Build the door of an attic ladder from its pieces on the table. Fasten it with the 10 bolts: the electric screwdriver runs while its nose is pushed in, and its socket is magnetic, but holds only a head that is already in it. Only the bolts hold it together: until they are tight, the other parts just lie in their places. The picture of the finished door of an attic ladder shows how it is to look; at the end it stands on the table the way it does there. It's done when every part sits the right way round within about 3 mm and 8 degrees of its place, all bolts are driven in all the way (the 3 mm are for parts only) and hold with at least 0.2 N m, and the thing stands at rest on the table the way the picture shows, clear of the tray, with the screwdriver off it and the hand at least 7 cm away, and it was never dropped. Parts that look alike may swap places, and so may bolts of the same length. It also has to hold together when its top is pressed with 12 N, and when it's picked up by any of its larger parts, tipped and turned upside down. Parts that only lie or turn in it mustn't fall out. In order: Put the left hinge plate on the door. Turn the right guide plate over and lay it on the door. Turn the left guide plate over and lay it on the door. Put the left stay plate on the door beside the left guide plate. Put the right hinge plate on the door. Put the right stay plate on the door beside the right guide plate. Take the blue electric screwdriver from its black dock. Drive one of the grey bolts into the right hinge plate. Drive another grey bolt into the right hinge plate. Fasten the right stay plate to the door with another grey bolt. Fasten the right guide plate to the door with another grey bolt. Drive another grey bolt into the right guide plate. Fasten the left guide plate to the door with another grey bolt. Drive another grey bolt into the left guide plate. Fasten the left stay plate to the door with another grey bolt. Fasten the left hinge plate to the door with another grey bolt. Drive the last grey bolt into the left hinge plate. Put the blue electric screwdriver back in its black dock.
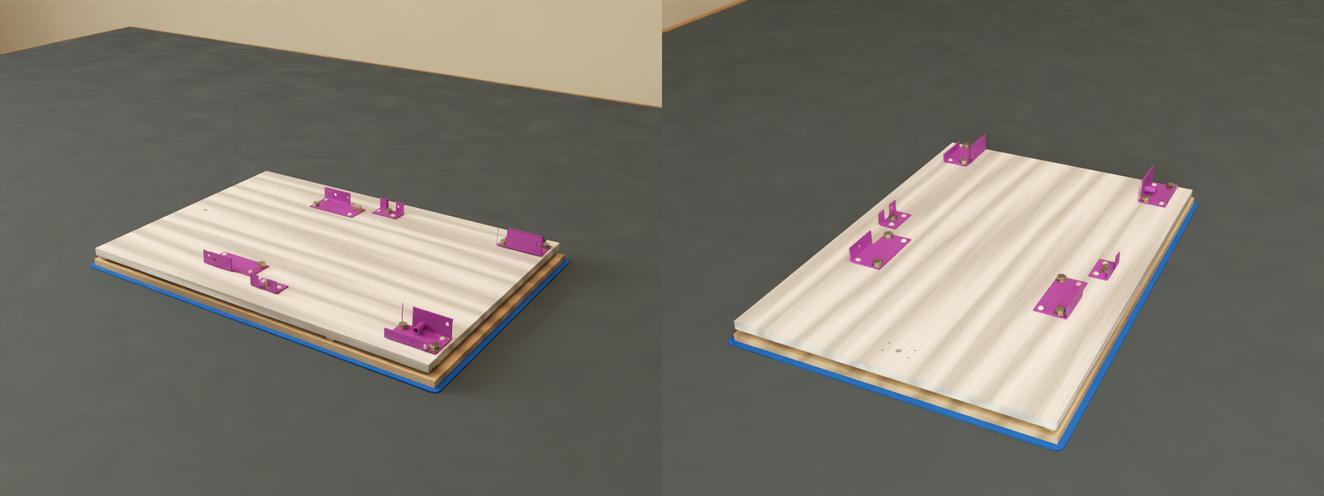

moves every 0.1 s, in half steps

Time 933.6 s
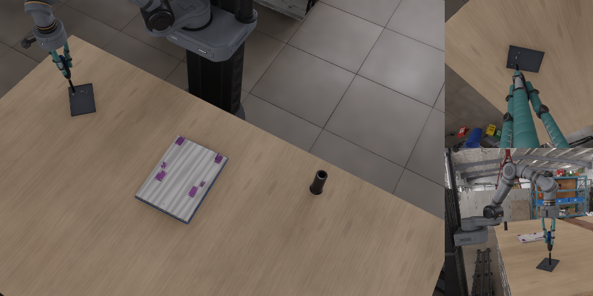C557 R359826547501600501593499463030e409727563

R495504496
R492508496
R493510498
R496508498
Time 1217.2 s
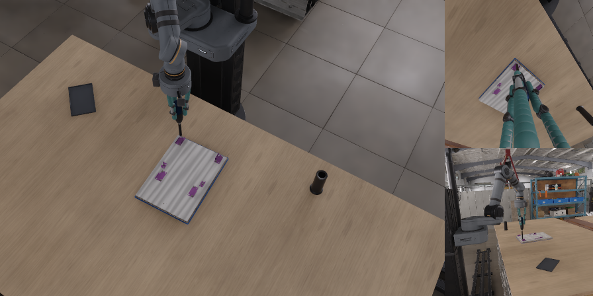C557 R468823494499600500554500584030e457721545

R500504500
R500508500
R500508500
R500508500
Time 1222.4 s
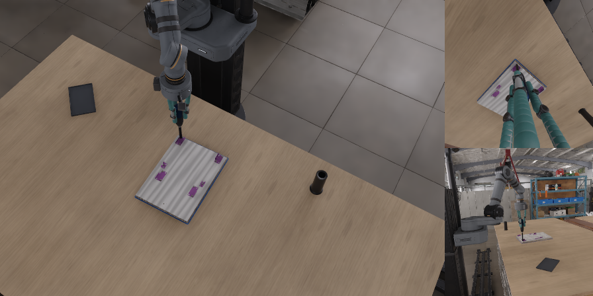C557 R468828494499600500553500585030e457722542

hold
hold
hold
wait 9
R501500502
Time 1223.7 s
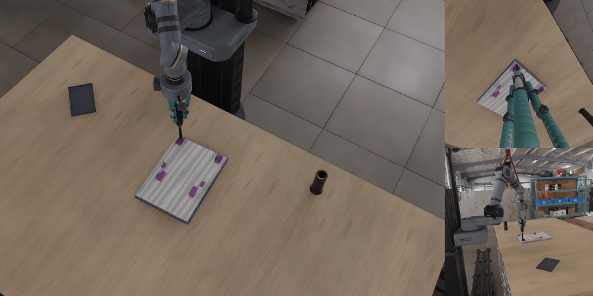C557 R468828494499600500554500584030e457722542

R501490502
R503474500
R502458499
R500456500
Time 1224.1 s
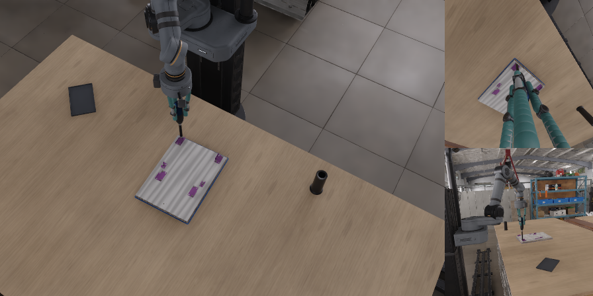C557 R468822494499600500554500584030e457721545

R498468501
R500484500
R500496500
hold
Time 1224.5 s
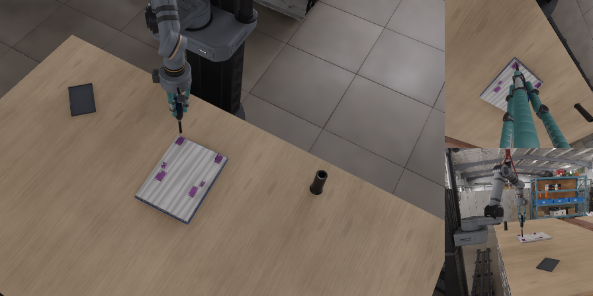C557 R468818494499600500554500584030e457720546

hold
hold
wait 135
R501488502
R504476505
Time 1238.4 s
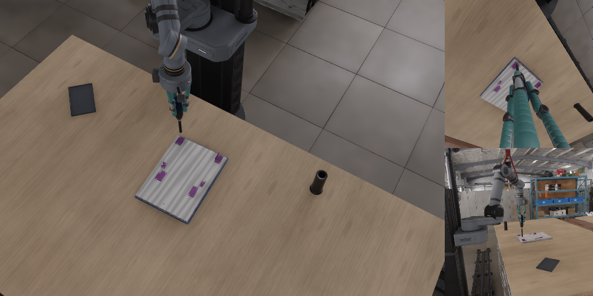C557 R468817494499600500554500584030e457720547

R506456511
R508436517
R509426518
R510424517
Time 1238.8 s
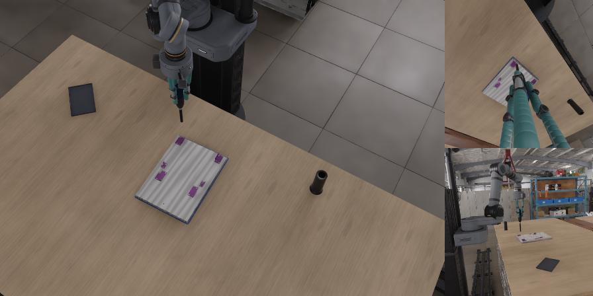C557 R470803498499600500554501584030e457717553

R510438513
R506458508
R502478503
R501490502
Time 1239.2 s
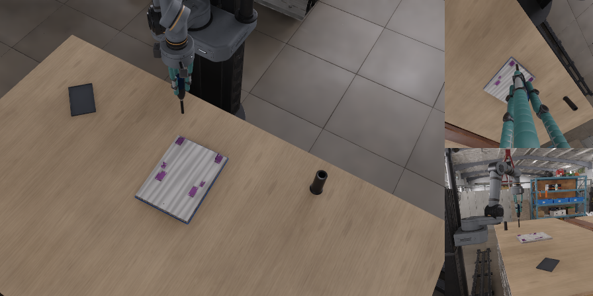C557 R471795499499600500554500584030e457717556

hold
hold
R500500500
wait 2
B500504500
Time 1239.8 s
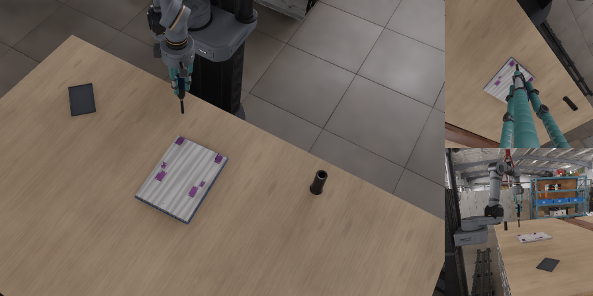C557 R471795499499600500554500584030e457717556

B500513500
B500526500
B500539500
B500550500
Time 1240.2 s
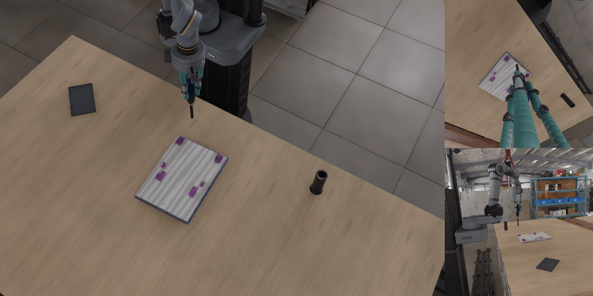C557 R482795492500600500554500584030e466717551

B500557500
B500561499
B500562499
B500560500
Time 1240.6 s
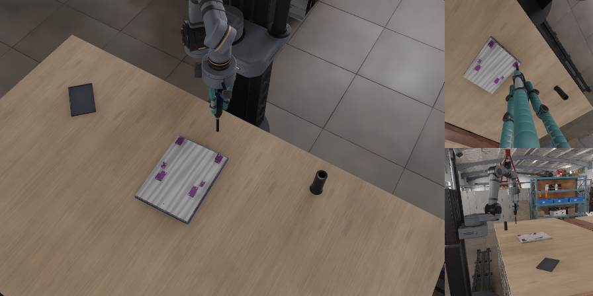C557 R505795478499600500554500584030e488717537

B500555500
B500548500
B500539500
B500527500
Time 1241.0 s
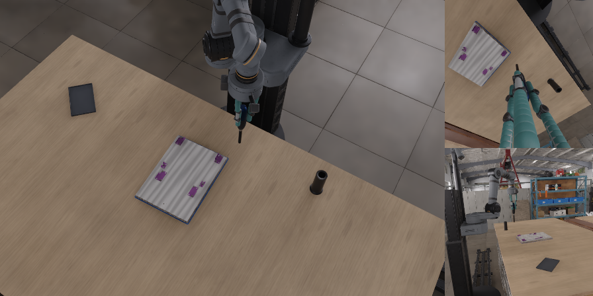C557 R522795468499600500554500584030e507717525

B500514500
hold
hold
hold
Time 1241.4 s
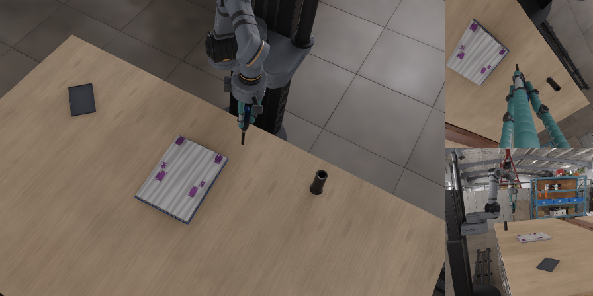C557 R523795467499600500554500584030e510717524

hold
hold
hold
hold
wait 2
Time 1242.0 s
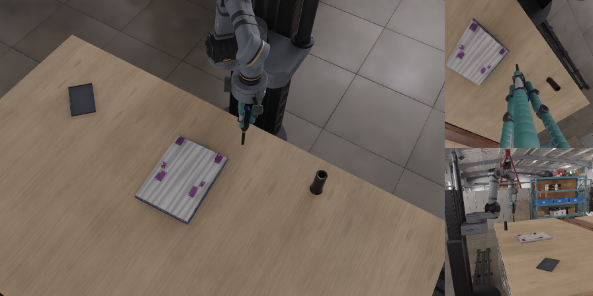C557 R523795467499600500554500584030e510717524

hold
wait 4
R504498499500498500500
R518498494500494500500
R535500486500488500500
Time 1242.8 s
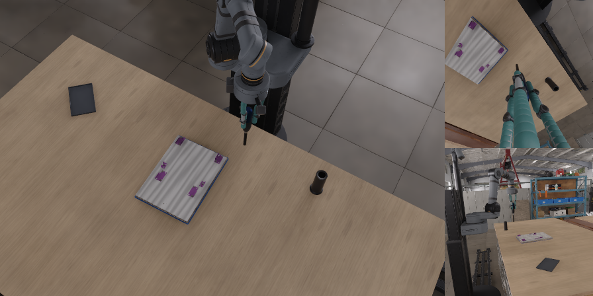C557 R526795466499600500551500586030e511717523

R557500480500480500500
R575500474500474500500
R587498470500470500500
R593498468499468498500
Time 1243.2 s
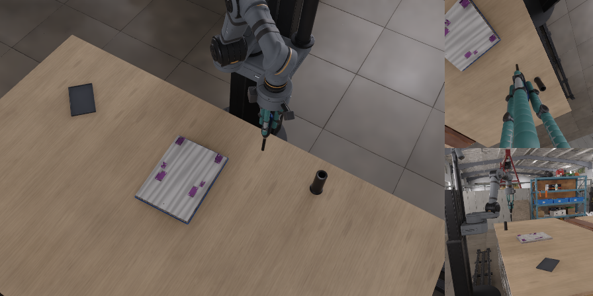C557 R543795460499600501532500595030e519718515

R595500464499466498500
R595500464497466500500
R596500465497466500500
R596500465499466498500
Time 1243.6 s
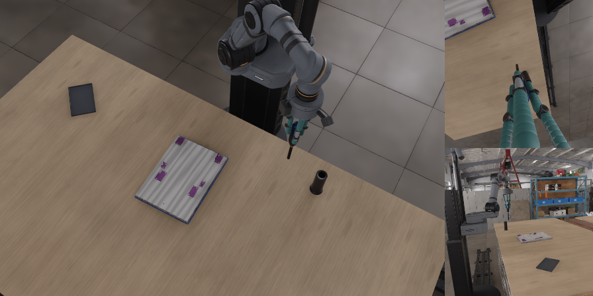C557 R561795453499600500510500599030e533723504

R598500464499466498500
R595504467499468498500
R587510470497470500500
R572514473497474500500
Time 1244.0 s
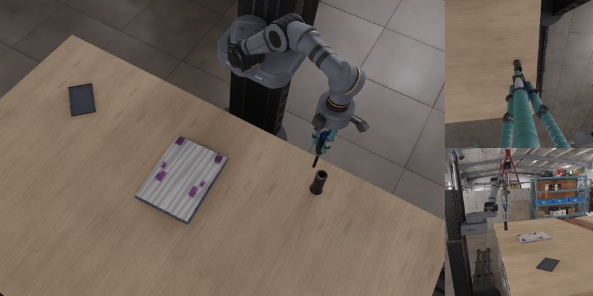C557 R582796446499600500485500599030e550730494

R553518481499480498500
R533520488499488498500
R514516495
R502510499
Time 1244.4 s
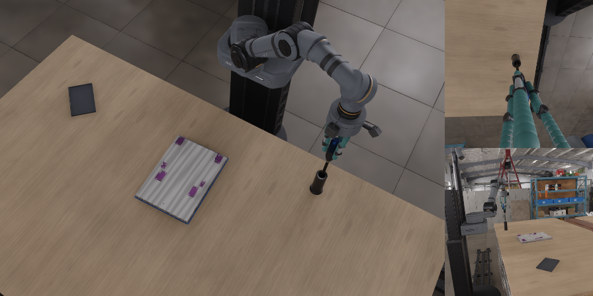C557 R591801443499600499475500597030e557734491

hold
hold
hold
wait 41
R500500500
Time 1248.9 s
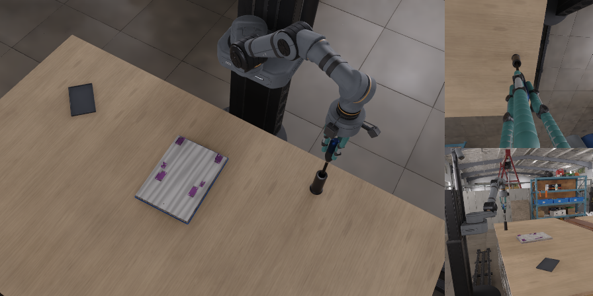C557 R590801443500600499476501597030e556734491

R501502502500498500500
R501508502
R501522502
R500536503
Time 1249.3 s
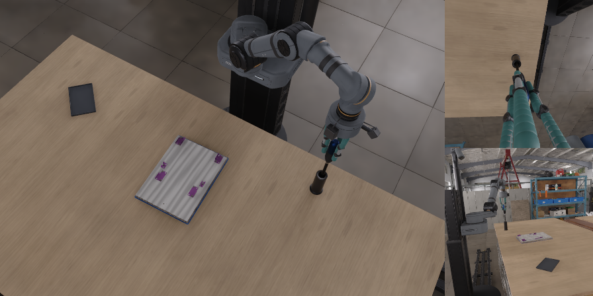C557 R591804443499600499475500597030e556734491

R498548501
R500554500
R500560500
R500558500
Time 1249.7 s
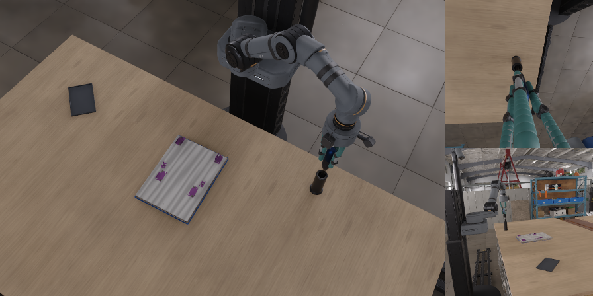C557 R591816443499600499475500597030e555737490

R498548501
R498536501e496518495
R498526501
R500516500
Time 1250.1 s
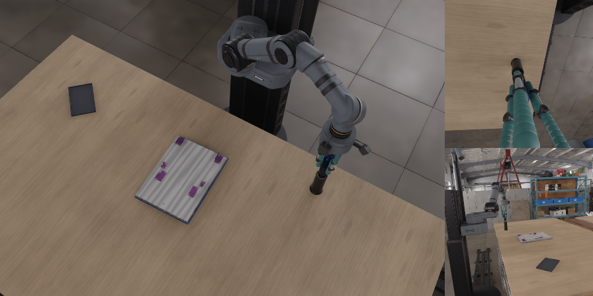C557 R590825443499600499475500597030e555740489

R500514500
R501514502
R501510502
R500506500
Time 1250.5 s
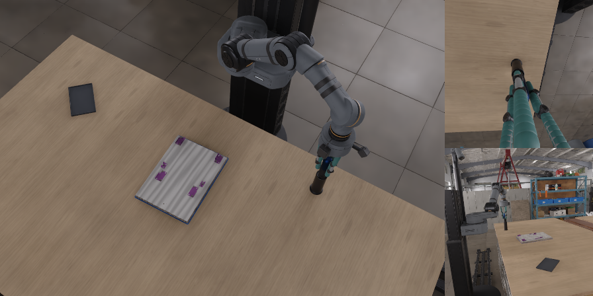C557 R591829443499600499475500597030e555741488

hold
hold
hold
hold
hold
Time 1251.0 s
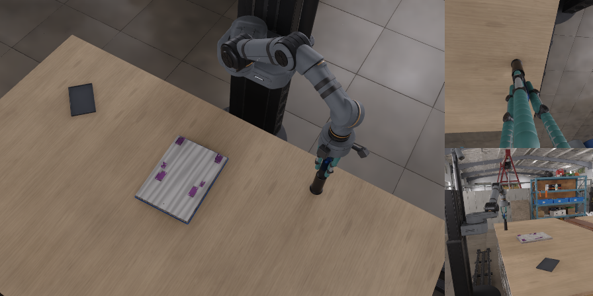C557 R590829443499600499475501597030e555742488

hold
R501500502500500500526
hold
hold
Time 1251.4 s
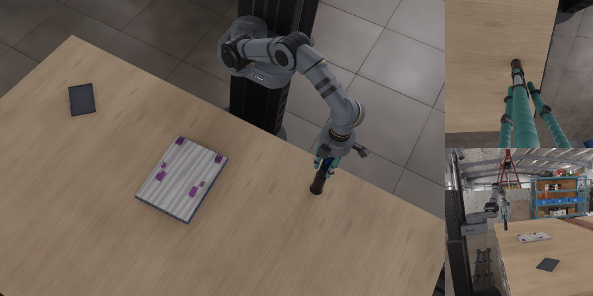C557 R591829443499600499475501597045e555742488

hold
hold
hold
hold
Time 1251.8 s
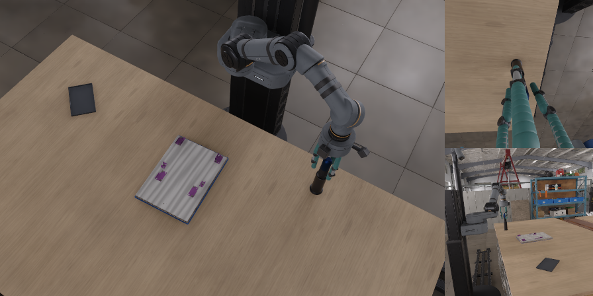C557 R591829443499600499475501597057e555742488

R499490498
R499478498
R498460501
R498444501
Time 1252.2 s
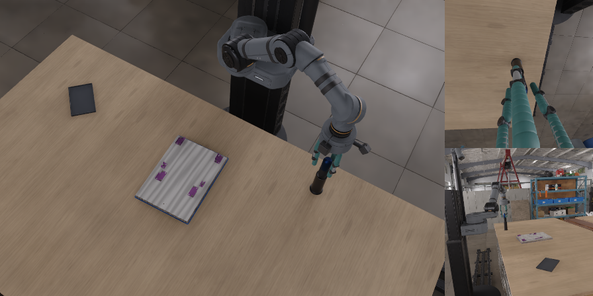C557 R590824443499600499475501597057e554740489

R500432500
R500428500
R502432499
R502440499
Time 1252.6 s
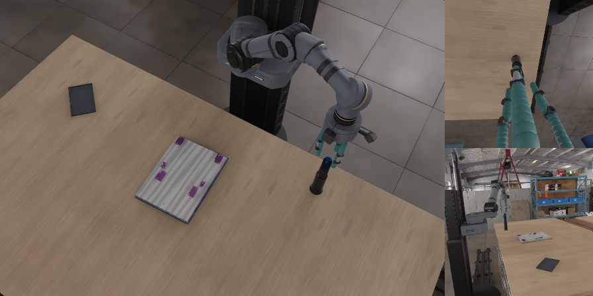C557 R590807443500600499475501597057e555735491

R501456502
R501472502
R500486500
hold
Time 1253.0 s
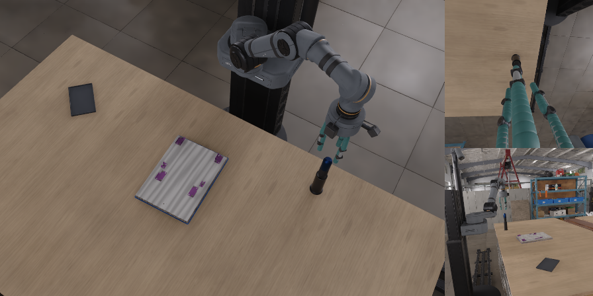C557 R590802443499600499475501597057e556734491

hold
hold
hold
hold
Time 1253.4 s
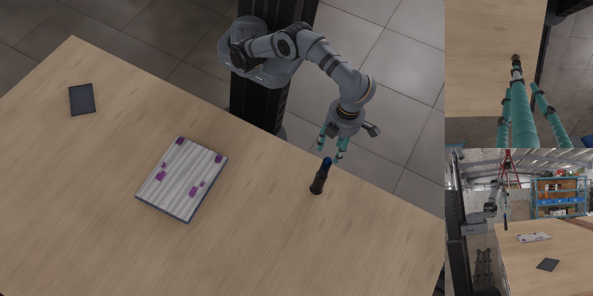C557 R590802443499600499475501597057e556734491

hold
hold
hold
hold
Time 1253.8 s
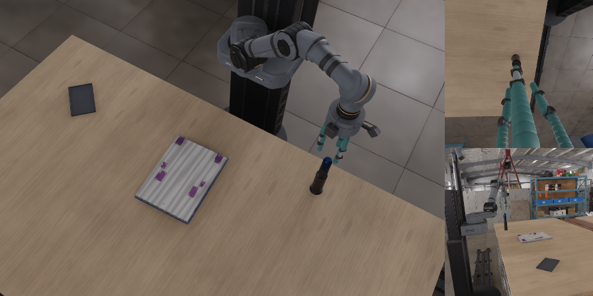C557 R590802443499600499475501597057e556734491

done
